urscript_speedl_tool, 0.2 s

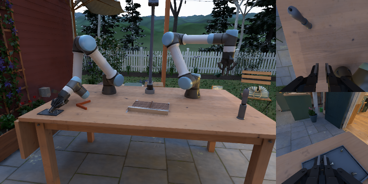R -603 434 1020, -42 60 -68, -85 0 52, 6. L 659 180 1158, 1 100 1, -97 0 24, 18. Camera 470, 0 28 96, 100 -1 0

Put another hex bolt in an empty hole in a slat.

speedl(in_tool([0.033, -0.088, -0.119, 0.00, -0.08, -0.15]), a=5) # right
rq_move(255) # right
speedl(in_tool([0.000, 0.000, 0.000, 0.00, 0.00, 0.00]), a=5) # left
rq_move(202) # left
